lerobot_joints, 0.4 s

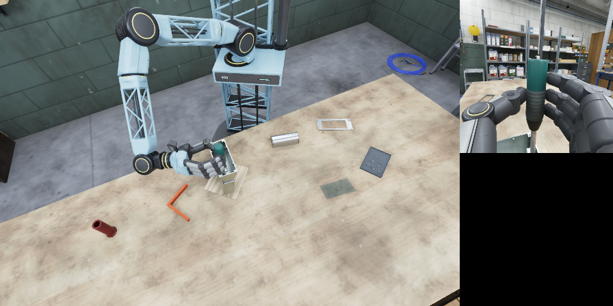R joints 39 59 31 92 54 93 -49, 703 53 314, -17 98 11, 99 17 0, 25, tips 0 -25 175, 30 23 178, 0 23 178, -30 22 178. Torso joints 505. Base. Camera 1110 251 970, -53 -20 -82, -21 97 -10
{"j1.pos": 38.8, "j2.pos": 59.5, "j3.pos": 31.3, "j4.pos": 91.6, "j5.pos": 54.1, "j6.pos": 92.8, "j7.pos": -48.6, "grip.pos": 16, "thumb_x.pos": 0.0, "thumb_y.pos": -25.4, "thumb_z.pos": 175.2, "index_x.pos": 30.3, "index_y.pos": 23.0, "index_z.pos": 177.6, "middle_x.pos": 0.0, "middle_y.pos": 22.9, "middle_z.pos": 177.9, "ring_x.pos": -30.3, "ring_y.pos": 21.9, "ring_z.pos": 177.8, "t1.pos": 504.8, "forward.pos": 0.0, "left.pos": 0.0, "turn_left.pos": 0.0}

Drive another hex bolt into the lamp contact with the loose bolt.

{"j1.pos": 38.7, "j2.pos": 59.7, "j3.pos": 31.2, "j4.pos": 91.4, "j5.pos": 54.0, "j6.pos": 92.8, "j7.pos": -48.6, "grip.pos": 7, "thumb_x.pos": 0.0, "thumb_y.pos": -1.8, "thumb_z.pos": 165.4, "index_x.pos": 30.3, "index_y.pos": 10.1, "index_z.pos": 173.5, "middle_x.pos": 0.0, "middle_y.pos": 9.7, "middle_z.pos": 173.9, "ring_x.pos": -30.3, "ring_y.pos": 10.9, "ring_z.pos": 174.6, "t1.pos": 504.6, "forward.pos": 0.0, "left.pos": 0.0, "turn_left.pos": 0.0}
